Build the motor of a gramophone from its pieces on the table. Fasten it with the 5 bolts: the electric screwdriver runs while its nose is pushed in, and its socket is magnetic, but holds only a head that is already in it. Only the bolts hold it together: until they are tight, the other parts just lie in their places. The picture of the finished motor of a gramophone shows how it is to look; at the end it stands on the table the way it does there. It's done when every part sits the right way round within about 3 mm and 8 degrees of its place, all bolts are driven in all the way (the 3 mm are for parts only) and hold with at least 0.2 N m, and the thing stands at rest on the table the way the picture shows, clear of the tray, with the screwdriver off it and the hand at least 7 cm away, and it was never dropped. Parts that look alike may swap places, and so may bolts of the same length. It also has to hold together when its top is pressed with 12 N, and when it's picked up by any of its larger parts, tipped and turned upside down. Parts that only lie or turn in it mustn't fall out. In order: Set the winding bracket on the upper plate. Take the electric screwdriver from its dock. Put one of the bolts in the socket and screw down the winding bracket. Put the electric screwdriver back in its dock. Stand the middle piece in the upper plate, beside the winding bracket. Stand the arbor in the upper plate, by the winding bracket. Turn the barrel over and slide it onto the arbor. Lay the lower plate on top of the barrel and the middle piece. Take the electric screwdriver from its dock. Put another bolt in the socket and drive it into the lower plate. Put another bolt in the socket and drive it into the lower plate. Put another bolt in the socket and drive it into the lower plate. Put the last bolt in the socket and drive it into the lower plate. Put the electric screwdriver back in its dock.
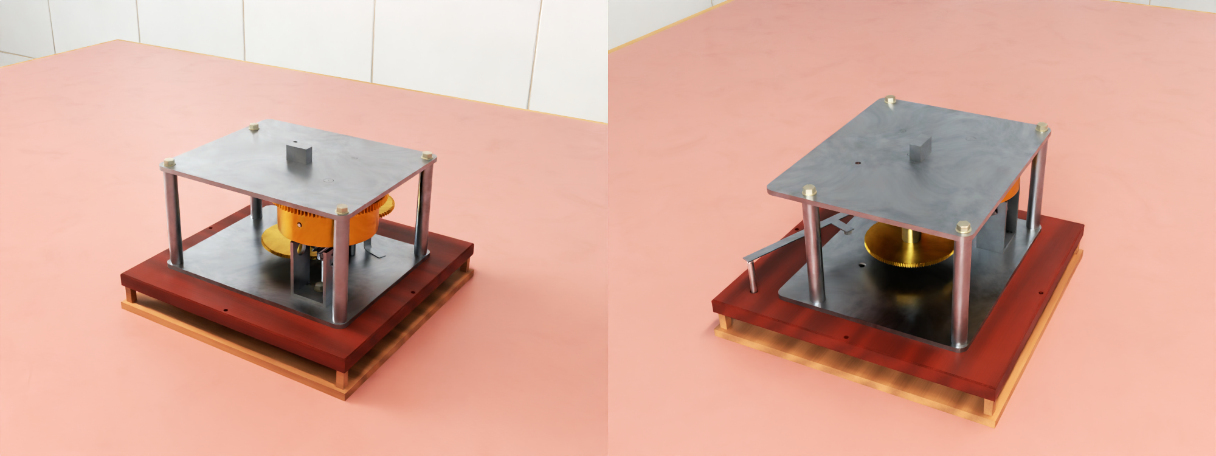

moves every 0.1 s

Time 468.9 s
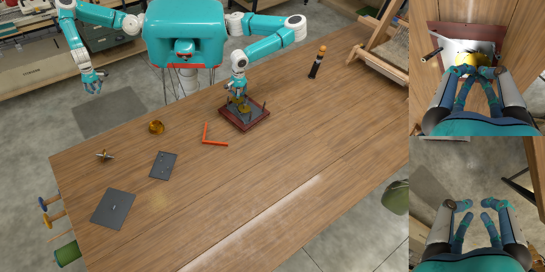C552 R360740511501600499430500428024t500481623i519500623m500519623r481500623e333661573 L546738500506600497400506502011t500511622i513500622m500487622r489500623e606662528

Lt501484490i472497480m504527481r524496483
Lt501484490i472497480m504527481r524496483
Lt501484490i472497480m504527481r524496484
Lt501484490i472497480m504527481r524496484
Lt501484490i472497480m504527481r524496484
Lt501484490i472497480m504527481r524496484
Lt501484490i472497480m504527481r524496484
Lt501484490i472497480m504527481r524496484
Lt501484490i472497480m504527481r524496484
Lt501484490i472497480m504527481r524496484
Lt501484490i472497480m504527481r524496484
Lt501484490i472497480m504527481r524496484
Lt501484490i472497480m504527481r524496484
Lt501484490i472497480m504527481r524496484
Lt501484490i472497480m504527481r524496484
Lt501484490i472497480m504527481r524496484
Lt501484490i472497480m504527481r524496484
Lt501484490i472497480m504527481r524496484
Lt501484490i472497480m504527481r524496484
Lt501484490i472497480m504527481r524496484
Lt501484490i472497480m504527481r524496484
Lt501484490i472497480m504527481r524496484
Lt501484490i472497480m504527481r524496484
Lt501484490i472497480m504527481r524496484
Lt501484490i472497480m504527481r524496484
Lt501484490i472497480m504527481r524496484
Lt501484490i472496480m505527481r523496484
Lt501484490i472496480m505527481r523496484
Lt501484491i472496480m505527481r523496485
Lt501484490i471497479m505527481r523496484
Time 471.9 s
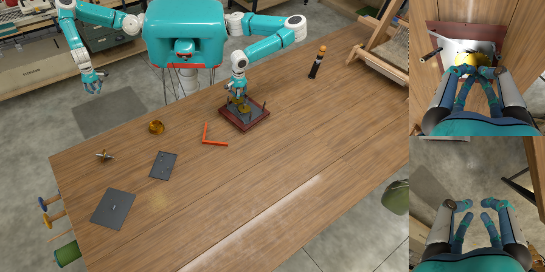C552 R360740511501600499430500428024t500481623i519500623m500519623r481500623e333661573 L546738500506600497400506502011t500511622i513500622m500487622r489500623e607662528

Lt501484490i471497479m505527480r524496484
Lt501484490i472497479m505528480r523496484
Lt501484490i472496480m505527481r524496485
Lt501484490i472496480m505527481r524496484
Lt501484490i472496480m505527481r524496484
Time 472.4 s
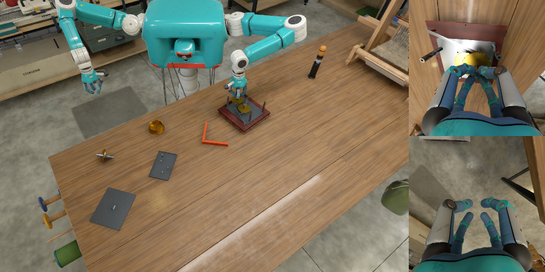C552 R360740511501600499430500428024t500481623i519500623m500519623r481500623e333661573 L546738500506600497400506502011t500512622i513500622m500487622r488500623e607662528

Lt501484490i472497479m505527481r524496484
Lt501484490i472497479m505527481r524496484
Lt501484490i472496480m505527481r524496484
Lt501484490i473496481m505527481r524496484
Lt501484490i473496481m505527481r524496484
Lt501484490i473496481m505527481r524496484
Lt501484490i472496480m505527481r524496484
Lt501484490i472496480m505527481r524496484
Lt501484490i473496481m505527481r524496484
Lt501484490i473496481m505527481r524496484
Lt501484490i473496481m505527481r524496484
Lt501484490i473496480m505527481r524496484
Lt501484490i473496480m505527481r524496484
Lt501484490i473496481m505527481r524496484
Lt501484490i473496481m505527481r524496484
Lt501484490i473496481m505527481r524496484
Lt501484490i473496481m505527481r524496484
Lt501484490i473496481m505527481r524496484
Lt501484490i473496481m505527482r524496484
Lt501484490i473496481m505527482r524496484
Lt501484490i473496481m505527482r524496484
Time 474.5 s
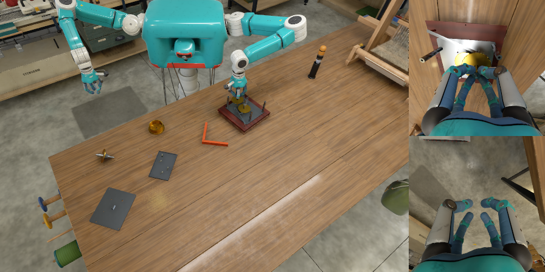C552 R360740511501600499430500428024t500481623i519500623m500519623r481500623e333661573 L546738500506600497400506502011t500512622i512500622m500487623r488500623e607662528

Lt501484490i473496481m504528480r524496484
Lt501484490i473496481m504528480r524496484
Lt501484490i473496481m504528481r524496484
Lt501484490i473496481m505527481r524496484
Lt501484490i473496481m505527481r524496484
Lt501484490i473496481m505527481r524496484
Lt501484490i473496481m504527481r524496484
Lt501484490i473496481m504528481r524496484
Lt501484490i473496481m504528481r524496484
Lt501484490i473496481m504527481r524496484
Lt501484490i473496481m505527481r524496484
Lt501484490i473496481m505527481r524496484
Lt501484490i473496481m504527481r524496484
Lt501484490i473496481m504527481r524496484
Lt501484490i473496481m504527481r524496484
Lt501484490i473496481m504527481r524496484
Lt501484490i473496482m504527481r524496484
Lt501484490i473496482m504527481r524496484
Lt501484490i473496481m504527481r524496484
Lt501484490i472496480m504527481r524496484
Lt501484490i472496480m504527481r524496484
Lt501484490i472496480m504527481r524496484
Lt501484490i472496481m504527481r524496484
Lt501484490i472496481m504527481r524496484
Lt501484490i473496481m504527481r524496484
Lt501484490i473496481m504527481r524496484
Lt501484490i473496481m504527481r524496484
Lt501484490i472496481m504527481r524496484
Lt501484490i472496481m504527481r524496484
L500499501t501484490i473496481m504527481r524496484
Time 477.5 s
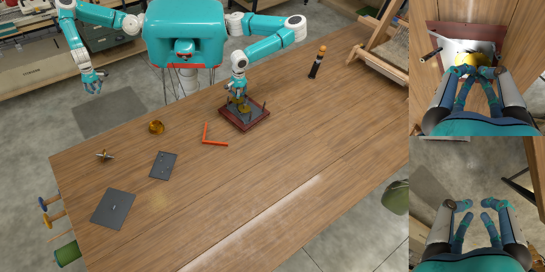C552 R360740511501600499430500428024t500481623i519500623m500519623r481500623e333661573 L546738500506600497400506502011t500512622i512500622m500487623r488500623e607662528

L500501501t501484490i473496481m504527481r524496484
L501503501t501484490i472496481m504527481r524496484
L501503501t501484489i472496480m504527480r524496483
L501503501t501484490i472496481m504527481r524496484
L500503501t501484490i473496481m505527481r524496484
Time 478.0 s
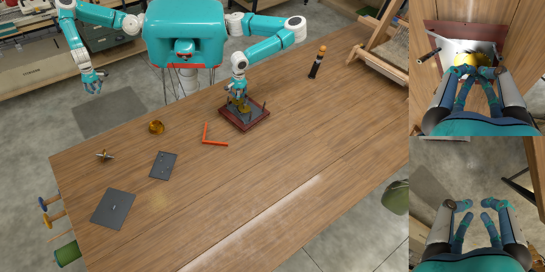C552 R360740511501600499430500428024t500481623i519500623m500519623r481500623e333661573 L547741500506600497400506502011t500511622i512500623m500487623r488500623e607663528

L500503501t501484490i473496481m505527481r524496484
L500503500t501485490i472496480m505527481r524496484
L500503500t501485490i472496480m505527481r524496484
Lt501485490i473496480m505527481r524496484
Lt501484490i473496481m505527481r524496484
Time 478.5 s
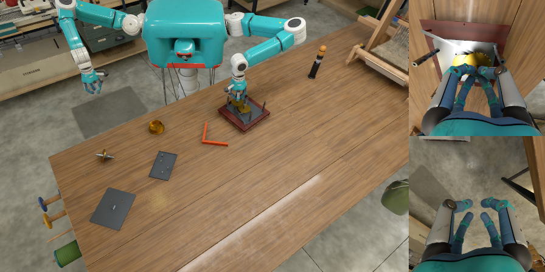C552 R360740511501600499430500428024t500481623i519500623m500519623r481500623e333661573 L547743500506600497400506502011t500511622i512500622m500487623r488500623e607665527

Lt501485491i473496481m505527481r524496484
Lt501485490i473496481m505527481r524496484
Lt501485491i473496481m505527481r524496484
Lt501485491i473496481m505527481r524496484
Lt501485491i473496481m505527481r524496484
Lt501485490i473496481m505527481r524496484
Lt501484490i473496481m504527481r524496484
Lt501485490i473496481m504527481r524496484
Lt501485490i473496481m504527481r524496484
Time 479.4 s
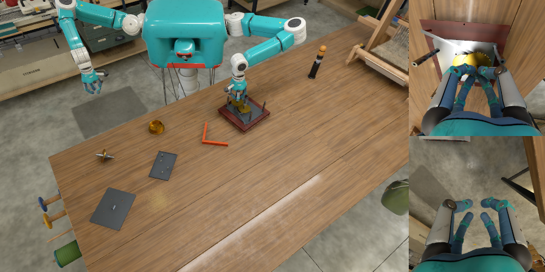C552 R360740511501600499430500428024t500481623i519500623m500519623r481500623e333661573 L547743500506600497400506502011t500511622i512500622m500487623r488500623e607665528

Lt501485491i473496481m504527481r524496484
Lt501485491i473496481m504527481r524495484
Lt501485491i473496481m504527481r524495484
Lt501485491i473496481m504527481r524495484
Lt501485491i473496481m504528480r524495484
Lt501485491i473496481m504528480r524495484
Lt501485490i473496481m504528480r524495483
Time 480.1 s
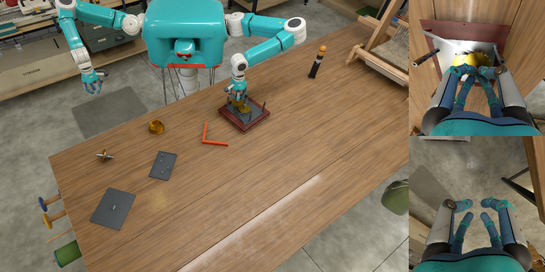C552 R360740511501600499430500428024t500481623i519500623m500519623r481500623e333661573 L547743500506600497400506502011t500512622i512500622m500487623r488500623e607665528

Lt501485490i473496481m504527480r524495483
Lt501485490i473496481m504527480r524495483
Lt501485491i473496482m504527481r524495484
Lt501485491i474496481m504527481r524495484
Lt501485491i473496481m504527481r524495484
Lt501485491i473496481m504527481r524495484
Lt501485491i473496481m504527481r524495484
Lt501485491i473496481m504527481r524495484
Lt501485491i473496481m504527481r524495484
Lt501485491i473496481m504527481r524495484
Lt501485491i473496481m504527481r524495484
Lt501485491i473496481m504527481r524495484
Lt501485491i473496481m504527481r524495484
Lt501485491i473496481m504527481r524495484
Lt501485491i473496481m505527481r524495484
Lt501485491i473496481m505527481r524495484
Lt501485491i473496481m505527481r524495484
Lt501485491i473496481m505527481r524495484
Lt501485491i473496481m505527481r524495484
Lt501485491i473496481m505527481r524495484
Lt501485491i473496481m505527481r524495484
Lt501485491i473496481m505527481r524495484
Lt501485491i473496481m505527481r524495484
Lt501485491i473496481m505527481r524495484
Lt501485491i473496481m505527481r524495484
Lt501485491i473496481m505527481r524495484
Lt501485491i473496481m505527481r524495484
Lt501485491i473496481m505527481r524495484
Lt501485491i473496481m505527481r524495484
Lt501485491i473496481m505527481r524495484
Lt501485491i473496481m505527481r524495484
Lt501485491i473496481m505527481r524495484
Lt501485491i473496481m505527481r524495484
Lt501485491i473496481m505527481r524495484
Lt501485491i473496481m505527481r524495484
Lt501485491i473496481m505527481r524495484
Lt501485491i473496481m505527481r524495484
Lt501485491i473496481m505527481r524495484
Lt501485491i473496481m505527481r524495484
Lt501485491i473496480m505527480r524495484
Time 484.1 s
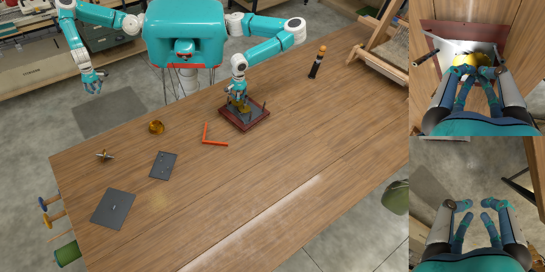C552 R360740511501600499430500428024t500481623i519500623m500519623r481500623e333661573 L547743500506600497400506502011t500512622i513500622m500487622r488500623e607665528

Lt501485491i473496480m505527480r524495484
Lt501485491i473496481m505527481r524495484
Lt501485491i473496481m505527481r524495484
Lt501485491i473496481m505527481r524495484
Lt501485491i473496481m505527481r524495484
Lt501485491i473496481m505527481r524495484
Lt501485491i473496481m505527481r524496484
Lt501485491i473496481m505527481r524496484
Lt501485491i473496481m505527481r524496484
Lt501485491i473496481m505527481r524496484
Lt501485491i473496481m505527481r524496484
Lt501485491i473496481m505527481r524496484
Lt501485491i473496481m505527481r524496484
Lt501485491i473496481m505527481r524496484
Lt501485491i473496481m505527481r524496484
Lt501485491i473496481m505527481r524496484
Lt501485491i473496481m505527481r524496484
Lt501485491i473496481m505527481r524496484
Lt501485491i473496481m505527481r524496484
Lt501485491i473496481m505527481r524496484
Lt501485491i473496481m505527481r524496484
Lt501485491i473496481m505527481r524496484
Lt501485491i473496481m505527481r524496484
Lt501485491i473496481m505527481r524496484
Lt501485491i473496481m505527481r524496484
Lt501485491i473496481m505527481r524496484
Lt501485491i473496481m505527481r524496484
Lt501485491i473496481m505527481r524496484
Lt501485491i473496481m505527481r524496484
Lt501485491i473496481m505527481r524496484
Lt501485491i473496481m505527481r524496484
Lt501485491i473496481m505527481r524496484
Lt501485491i473496481m505527481r524496484
Lt501485491i473496481m505527481r524496484
Lt501485491i473496481m505527481r524496484
Lt501485491i473496481m505527481r524496484
Lt501485491i473496481m505527481r524496484
Lt501485491i473496481m505527481r524496484
Lt501485491i473496481m505527481r524496484
Lt501485491i473496481m505527481r524496484
Lt501485491i473496481m505527481r524496484
Lt501485491i473496481m505527481r524496484
Lt501485491i473496481m505527481r524496484
Lt501485491i473496481m505527481r524496484
Lt501485491i473496481m505527481r524496484
Lt501485491i473496481m505527481r524496484
Lt501485491i473496480m505527481r524496484
Lt501485491i473496480m505527481r524496484
Lt501485491i473496481m505527481r524496484
Lt501485491i473496481m505527481r524496484
Lt501485491i473496480m505527481r524496484
Lt501485491i473496480m505527481r524496484
Lt501485491i473496480m505527481r524496484
Lt501485491i473496481m505527481r524496484
Lt501485491i473496481m505527481r524496484
Lt501485491i473496480m505527481r524496484
Lt501485491i473496480m505527481r524496484
Lt501485491i473496480m505527481r524496484
Lt501485491i473496480m505527481r524496484
Lt501485491i473496480m505527481r524496484
Lt501485491i473496480m505527481r524496484
Lt501485491i473496480m505527481r524496484
Lt501485491i473496480m505527481r524496484
Lt501485491i473496480m505527481r524496484
Lt501485491i473496480m505527481r524496484
Lt501485491i473496480m505527481r524496484
Lt501485491i473496480m505527481r524496484
Lt501485491i473496480m505527481r524496484
Lt501485491i473496480m505527481r524496484
Lt501485491i473496480m505527481r524496484
Lt501485491i473496480m505527481r524496484
Lt501485491i473496480m505527481r524496484
Lt501485491i473496480m505527481r524496484
Lt501485491i473496480m505527481r524496484
Lt501485491i473496480m505527481r524496484
Lt501485491i473496480m505527481r524496484
Lt501485491i473496480m505527481r524496484
Lt501485491i473496480m505527481r524496484
Lt501485491i473496480m505527481r524496484
Lt501485491i473496480m505527481r524496484
Lt501485491i473496480m505527481r524496484
Lt501485491i473496480m505527481r524496484
Lt501485491i473496480m505527481r524496484
Lt501485491i473496480m505527481r524496484
Lt501485491i473496480m505527481r524496484
Lt501485491i473496480m505527481r524496484
Lt501485491i473496480m505527481r524496484
Lt501485491i473496480m505527481r524496484
Lt501485491i473496480m505527481r524496484
Lt501485491i473496480m505527481r524496484
Lt501485491i473496480m505527481r524496484
Lt501485491i473496480m505527481r524496484
Lt501485491i473496480m505527481r524496484
Lt501485491i473496480m505527481r524496484
Lt501485491i473496480m505527481r524496484
L501499501t501485491i473496480m505527481r524496484
Lt501485491i473496480m505527481r524496484
L501499500t501485491i473496480m505527481r524496484
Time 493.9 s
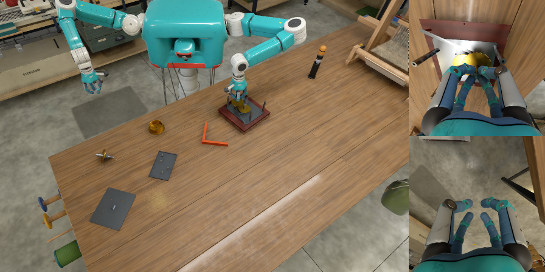C552 R360740511501600499430500428024t500481623i519500623m500519623r481500623e333661573 L547743500506600497400506502011t500512622i512500622m500487622r488500623e607665528

L501500500t501485491i473496480m505527481r524496484
Lt501485491i473496480m505527481r524496484
L500499500t501485491i473496480m505527481r524496484
L500499500t501485491i473496480m505527481r524496484
L500501501t501485492i473496481m505527482r524496484
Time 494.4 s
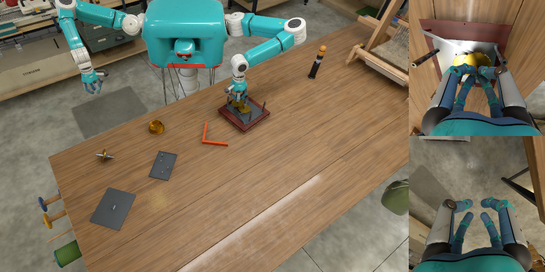C552 R360740511501600499430500428024t500481623i519500623m500519623r481500623e333661573 L547744500506600497400506502011t500512622i512500622m500487622r488500623e607665528

Lt501485492i473496481m505527482r524496484
L499499501t501485491i473496480m505527481r524496484
Lt501485491i473496480m505528480r524496484
Lt501485491i473496481m505528481r524496484
Lt501485491i473496481m505527481r524496484
Lt501485491i473496481m505527481r524496484
Lt501485491i473496481m505527481r524496484
Lt501485491i473496481m505527481r524496484
Lt501485491i473496481m505527481r524496484
Lt501485491i473496481m505527481r524496484
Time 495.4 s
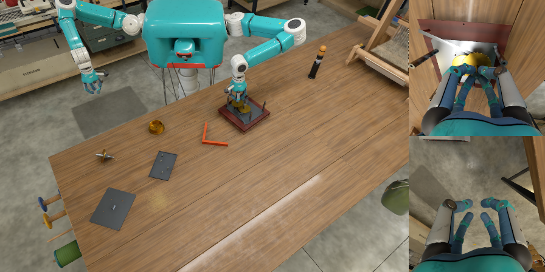C552 R360740511501600499430500428024t500481623i519500623m500519623r481500623e333661573 L547745500506600497400506502011t500512622i512500622m500487622r488500623e607665527

L503498500501500502500t501485491i473496481m505527481r524496484
L505498499502500505500t501485491i473496481m505527481r524496484
L504498499501500504500t501485491i473496481m505527481r524496484
L502498500500500502500t501485491i473496481m505527481r524496484
Lt501485490i473496480m505527480r524496484
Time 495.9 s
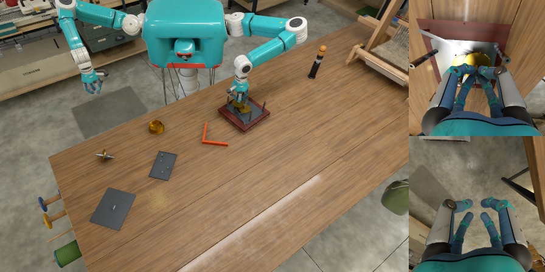C552 R360740511501600499430500428024t500481623i519500623m500519623r481500623e333661573 L548745500501600499400501502011t500512622i512500622m500487622r488500623e609666530

Lt501485490i473496480m505527480r524496484
Lt501485491i473496481m505527481r524496484
Lt501485491i473496481m505527482r524496484
Lt501485491i473496480m505527481r524496484
Lt501485491i473496480m505527481r524496484
Lt501485491i473496481m505527481r524496484
Lt501485491i473496481m505527481r524496484
Lt501485491i473496481m505527481r524496484
Lt501485491i473496481m505527481r524496484
Lt501485491i473496481m505527481r524496484
Lt501485491i473496481m505527481r524496484
Lt501485491i473496481m505527481r524496484
Lt501485491i473496480m505527481r524496484
Lt501485491i473496480m505527481r524496484
Lt501485491i473496481m505527481r524496484
Lt501485491i473496481m505527481r524496484
Lt501485491i473496481m505527481r524496484
Lt501485491i473496480m505527481r524496484
Lt501485491i473496480m505527481r524496484
Lt501485491i473496481m505527481r524496484
Lt501485491i473496481m505527481r524496484
Lt501485491i473496481m505527481r524496484
Lt501485491i473496481m505527481r524496484
Lt501485491i473496481m505527481r524496484
Lt501485491i473496481m505527481r524496484
Lt501485491i473496481m505527481r524496484
Lt501485491i473496481m505527481r524496484
Lt501485491i473496481m505527481r524496484
Lt501485491i473496481m505527481r524496484
Lt501485491i473496480m505527481r524496484
Lt501485491i473496480m505527481r524496484
Lt501485491i473496481m505527481r524496484
Lt501485491i473496481m505527481r524496484
Lt501485491i473496481m505527481r524496484
Lt501485491i473496481m505527481r524496484
Lt501485491i473496481m505527481r524496484
Lt501485491i473496480m505527481r524496484
Lt501485491i473496480m505527481r524496484
Lt501485491i473496481m505527481r524496484
Lt501485491i473496481m505527481r524496484
Lt501485491i473496481m505527481r524496484
Lt501485491i473496481m505527481r524496484
Lt501485491i473496481m505527481r524496484
Lt501485491i473496480m505527481r524496484
Lt501485491i473496481m505527481r524496485
Lt501485491i473496481m505527481r524496484
Lt501485491i473496480m505527481r524496484
Lt501485491i472496480m505527481r524496484
Lt501485491i473496480m505527481r524496484
Lt501485491i473496480m505527481r524496484
Lt501485491i473496480m505527481r524496484
Lt501485491i473496480m505527481r524496484
Lt501485491i473496481m505527481r524496484
Lt501485491i473496481m505527481r524496484
Lt501485491i473496480m505527481r524496484
Lt501485491i473496480m505527481r524496484
Lt501485491i473496481m505527481r524496484
Lt501485491i473496481m505527481r524496484
Lt501485491i473496481m505527481r524496484
Lt501485491i473496480m505527481r524496484
Lt501485491i473496480m505527481r524496484
Lt501485491i473496481m505527481r524496484
Lt501485491i473496481m505527481r524496484
Lt501485491i473496481m505527481r524496484
Lt501485491i473496481m505527481r524496484
L500499501t501492496i485498492m502515492r513498493
Lt500501500i499500500m500501500r501500500
Lt500502500i501500500m500499500r499500500
L501500501t500502500i502500500m500498500r498500500
Lm500499499
L500499501
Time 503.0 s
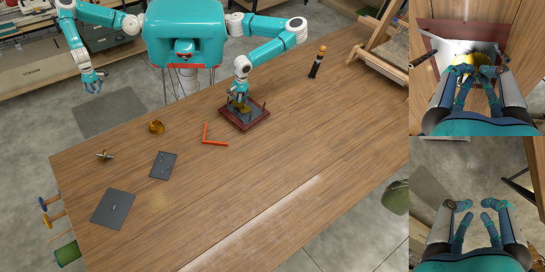C552 R360740511501600499430500428024t500481623i519500623m500519623r481500623e333661573 L548745500501600499400501502016t500515622i515500623m500485623r486500623e609666530

Lt500503500i502500500m500498500r497500500
Lr498500500
Lt500501500m500498500r497500500
Lt500501500i502500500m500498500r497500500
hold
Lt500502501
L500497500i501500500m500499500
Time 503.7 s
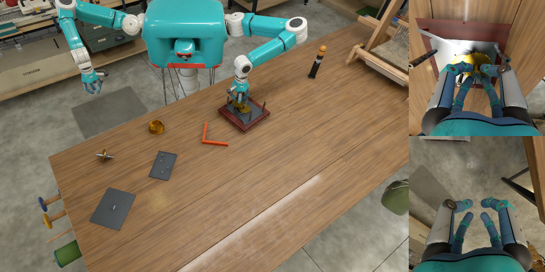C552 R360740511501600499430500428024t500481623i519500623m500519623r481500623e333661573 L548745500501600499400501502022t500517622i518500623m500482623r482500623e609666530

L501495500
L501492501
L500490501
L500487500t500503500i503500500m500497500r497500500
L500485500
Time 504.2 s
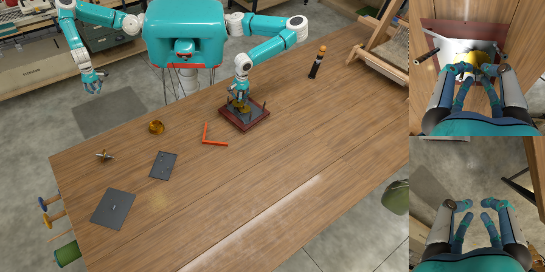C552 R360740511501600499430500428024t500481623i519500623m500519623r481500623e333661573 L548741500501600499400501502025t500519623i519500623m500481623r481500623e609664532

L501483500t500508500i508500500m500492500r493500500
L501479501t500506500r494500500
L501479501t500506500i507500500m500493500r493500500e500489506
L501484501
L500490501t500502500
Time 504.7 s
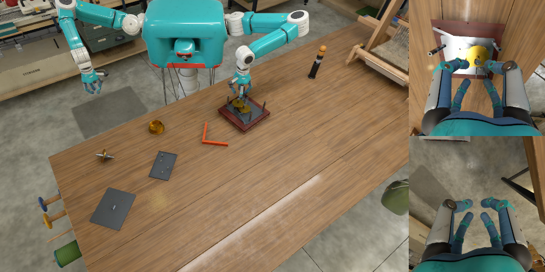C552 R360740511501600499430500428024t500481623i519500623m500519623r481500623e333661573 L549732500501600499400501502042t500528623i527500623m500473623r473500623e610660535

L500495500
hold
hold
hold
hold
hold
L500498501
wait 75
B500500502
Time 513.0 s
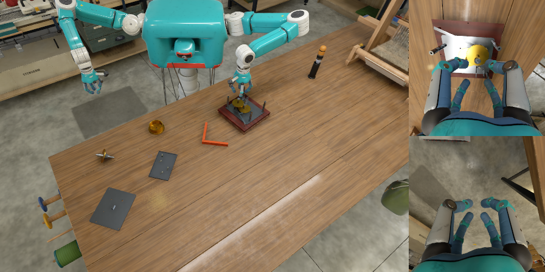C552 R360740511501600499430500428024t500481623i519500623m500519623r481500623e333661573 L549731500501600499400501502043t500528623i528500623m500471623r471500623e610659535

R502498498500499500500 L502498502 B500500509
R506498492500498500500 L506498506500498500500 B500500520
R510498486500497500500 L511499511500496500500 B500500532
R514498484500496500500 L513499513500496500500 B500501541
R516499484500495500500 L514499512500496500500 B500502549
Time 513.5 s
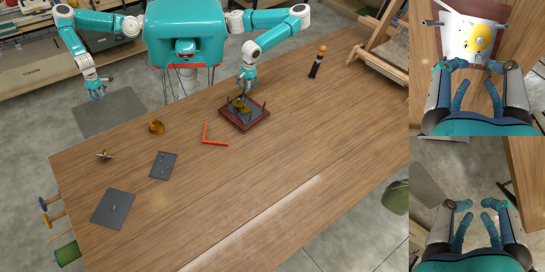C552 R370740496501600500440500420024t500481623i519500623m500519623r481500623e333667556 L559731510501600499401501489043t500528623i529500623m500471623r471500623e616659552

R515499486500496500500 L513499512500496500500 B500503557
R515498488500496500500 L511498512500496500500 B500505563
R515499490500497500500 L510498512500497500500 B500507569
R515499492499497500500e505508486 L509499511500497500500 B500508573
R513499496 L508499510500497500500 B500510576
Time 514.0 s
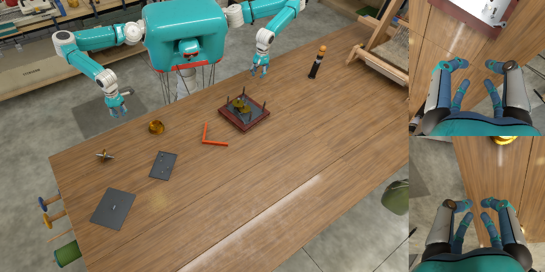C552 R399740470501600500464500407024t500481623i519500623m500519623r481500623e346675511 L577731536501600499407501462043t500528623i529500623m500471623r471500623e619659596

R510498498500498500500 L506499507 B500512575
R506499501 L504499504 B499515572
R502498503500501500500 L504498501 B498517569
R500499505 L503498500500501500500 B497520568
R500499505 L504498500 B497522565
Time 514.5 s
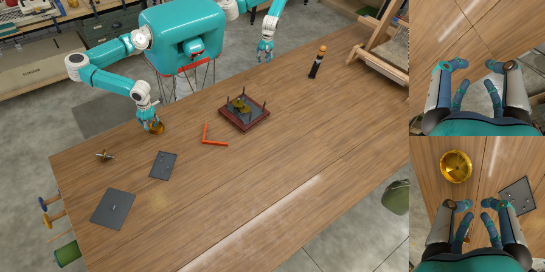C552 R441740450501600500497500400024t500481623i519500623m500519623r481500623e373677474 L588731570501600499425501434043t500528623i529500623m500471623r471500623e608659637

R500499505500501500500 L504499500500501500500 B497525563
R498498505 L503499500 B498526559
R495498505500502500500 L503499497500502500500 B499529551
R491499505500503500500 L503498492500503500500 B500530542
R487499505500503500500 L503498489500503500500 B501532533
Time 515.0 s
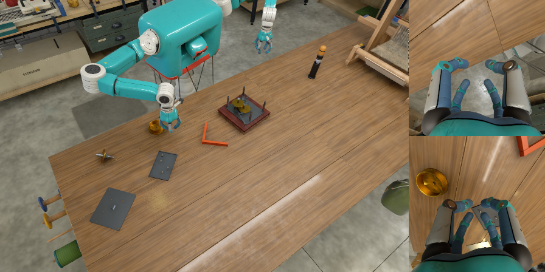C552 R465740447501600500513500401024t500481623i519500623m500519623r481500623e393675456 L589731590501600500437500423043t500528623i529500623m500471623r471500623e594659660

R483498504500503500500 L502498488500504500500 B501533525
R482498504500504500500 L502498488500504499500 B502534517
R484498504500504499500 L501498489500503499500
R488499503500503500500 L501499490500503500500
R488499502500503500500 L501499490500503500500
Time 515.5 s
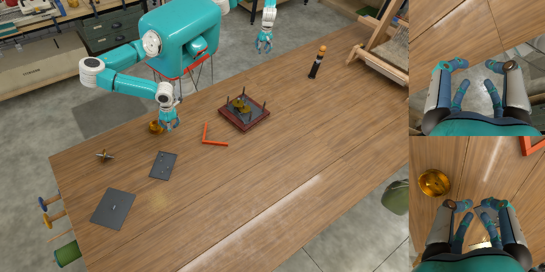C552 R462740448501600500512500401024t500481623i519500623m500519623r481500623e392668457 L590731589502600500435501424043t500528623i529500623m500471623r471500623e593659659

R488498502 L500498492500502500500
R492498502500501500500 L500498495500501500500
R496499501 L501499497500501500500
hold
L499498500
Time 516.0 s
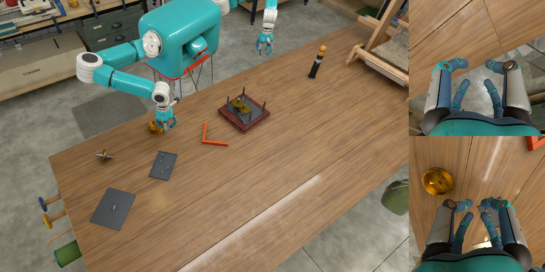C552 R459740449501600500510500400024t500481623i519500623m500519623r481500623e390664459 L590731586502600500433501425043t500528623i529500623m500471623r471500623e594660656

hold
hold
R500499500 L500499500 B500500500
hold
hold
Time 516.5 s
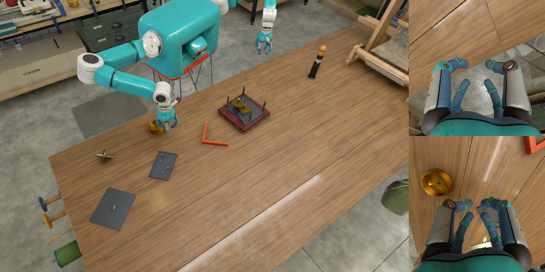C552 R460740450501600500511500401024t500481623i519500623m500519623r481500623e391664459 L589731588502600500435501424043t500528623i529500623m500471623r471500623e593660658

R496499500500501500500 L500499496500501500500
R496499500
R498497502 L499497501
R501498502 L499498504
R503499499500499500500 L500499502
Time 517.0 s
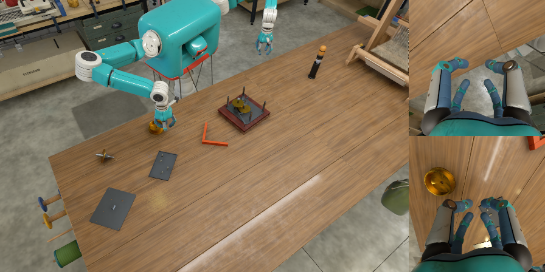C552 R458740449501600500509500400024t500481623i519500623m500519623r481500623e390664460 L590731586502600500433501426043t500528623i529500623m500471623r471500623e594660656

R502499499 L500499501
L499498502500499500500
hold
hold
hold
